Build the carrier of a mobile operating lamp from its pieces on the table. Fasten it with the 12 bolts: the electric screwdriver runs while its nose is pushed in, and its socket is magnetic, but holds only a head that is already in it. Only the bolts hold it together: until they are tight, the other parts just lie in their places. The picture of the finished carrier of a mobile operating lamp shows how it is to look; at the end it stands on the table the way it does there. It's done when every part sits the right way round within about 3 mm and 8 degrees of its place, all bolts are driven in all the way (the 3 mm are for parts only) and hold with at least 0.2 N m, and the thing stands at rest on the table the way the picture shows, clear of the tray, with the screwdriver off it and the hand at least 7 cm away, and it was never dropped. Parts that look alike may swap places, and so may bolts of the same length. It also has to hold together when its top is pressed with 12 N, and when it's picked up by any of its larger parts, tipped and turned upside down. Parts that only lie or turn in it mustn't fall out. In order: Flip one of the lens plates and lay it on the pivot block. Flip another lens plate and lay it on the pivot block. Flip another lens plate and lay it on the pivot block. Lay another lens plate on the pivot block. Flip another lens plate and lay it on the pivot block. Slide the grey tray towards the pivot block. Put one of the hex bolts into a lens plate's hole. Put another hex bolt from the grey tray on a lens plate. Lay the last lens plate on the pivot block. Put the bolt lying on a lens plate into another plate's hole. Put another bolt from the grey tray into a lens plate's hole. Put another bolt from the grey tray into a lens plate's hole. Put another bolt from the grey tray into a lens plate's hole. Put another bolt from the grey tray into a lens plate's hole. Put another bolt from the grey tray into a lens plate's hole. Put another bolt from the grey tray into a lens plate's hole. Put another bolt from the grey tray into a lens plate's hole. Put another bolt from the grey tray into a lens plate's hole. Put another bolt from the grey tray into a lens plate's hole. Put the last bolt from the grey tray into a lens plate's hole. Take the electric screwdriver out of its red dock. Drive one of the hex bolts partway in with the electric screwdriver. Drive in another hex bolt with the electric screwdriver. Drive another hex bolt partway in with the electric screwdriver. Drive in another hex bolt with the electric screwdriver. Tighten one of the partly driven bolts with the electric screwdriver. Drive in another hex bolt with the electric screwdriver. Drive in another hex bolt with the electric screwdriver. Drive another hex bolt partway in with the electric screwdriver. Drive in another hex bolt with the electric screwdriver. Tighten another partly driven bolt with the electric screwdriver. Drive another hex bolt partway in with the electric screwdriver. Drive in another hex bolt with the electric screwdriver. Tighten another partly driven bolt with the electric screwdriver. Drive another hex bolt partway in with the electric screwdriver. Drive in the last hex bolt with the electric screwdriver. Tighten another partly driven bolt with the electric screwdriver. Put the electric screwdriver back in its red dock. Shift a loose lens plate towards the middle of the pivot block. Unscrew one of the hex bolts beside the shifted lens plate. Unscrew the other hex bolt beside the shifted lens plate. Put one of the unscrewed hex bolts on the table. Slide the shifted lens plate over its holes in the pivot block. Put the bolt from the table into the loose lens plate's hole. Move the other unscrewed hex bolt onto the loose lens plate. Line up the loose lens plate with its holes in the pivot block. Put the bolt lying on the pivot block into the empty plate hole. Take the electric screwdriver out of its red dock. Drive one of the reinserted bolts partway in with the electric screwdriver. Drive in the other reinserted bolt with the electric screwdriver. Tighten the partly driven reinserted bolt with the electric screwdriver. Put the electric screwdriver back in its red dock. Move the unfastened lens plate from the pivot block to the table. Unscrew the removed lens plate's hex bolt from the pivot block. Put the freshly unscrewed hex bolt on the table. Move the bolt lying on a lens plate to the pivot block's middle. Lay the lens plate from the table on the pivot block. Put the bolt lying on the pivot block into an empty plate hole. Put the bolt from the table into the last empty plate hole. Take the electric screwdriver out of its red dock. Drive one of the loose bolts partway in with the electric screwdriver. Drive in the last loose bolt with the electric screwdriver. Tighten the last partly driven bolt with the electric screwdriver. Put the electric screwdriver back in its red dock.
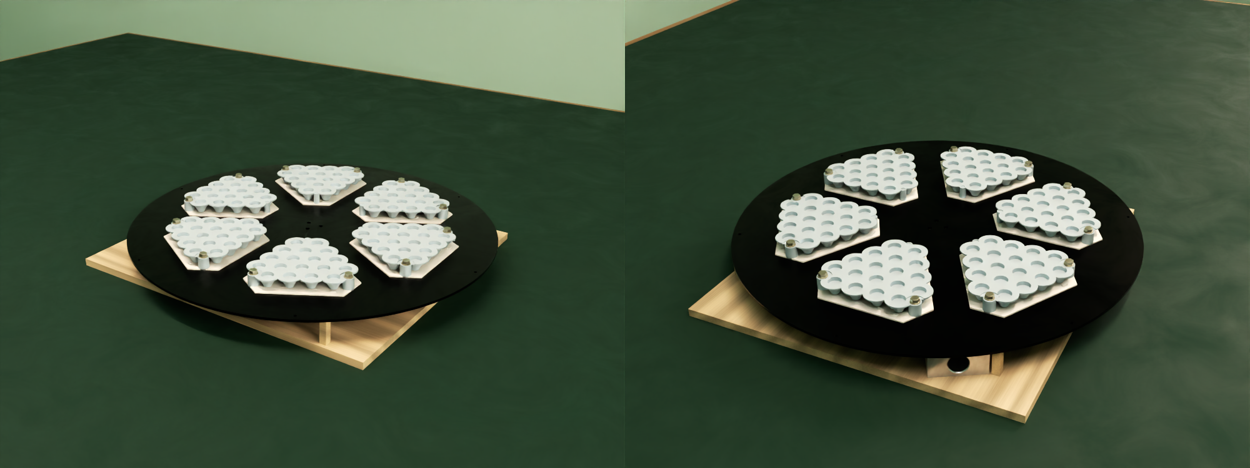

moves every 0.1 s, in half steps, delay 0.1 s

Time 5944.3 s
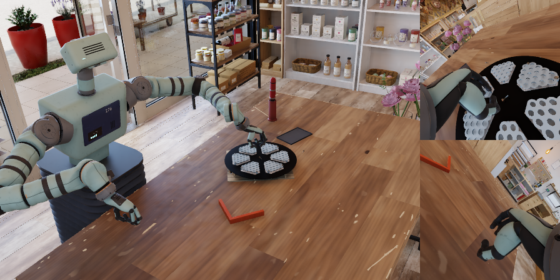C529 R420716514502600500589498454018t514518591i514560592m505536562e327683506 L537735651507597475409496458006t514474590i515448592m505463563e474686716

Re507514487 Le511512503
R499494501e507514487 L500492500
R496500501 L497500500
R499496499e506508492 L499496501
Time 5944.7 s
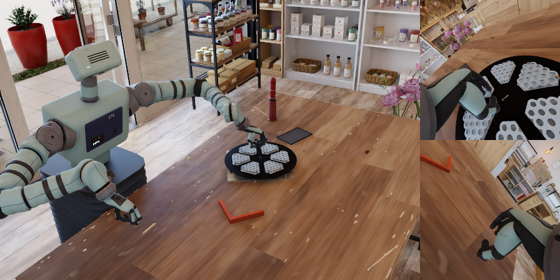C529 R420718514502600500589498454018t514518591i514560592m505536562e328686504 L537736651507597475409495458006t514474590i515447592m505463563e476688717

hold
R497498503
hold
hold
